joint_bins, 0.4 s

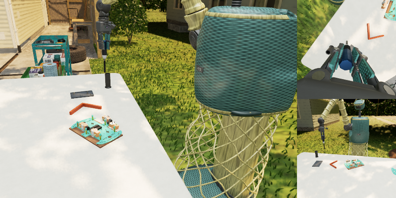R joints 160 9 -28 114 6 -43 32, 594 -500 333, 3 2 -100, 91 42 4, 26. Torso joints 630. Base. Camera 777 937 599, -29 -87 -40, -95 31 3

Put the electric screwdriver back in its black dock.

119 127 110 121 144 124 157 0 128 128 128 128
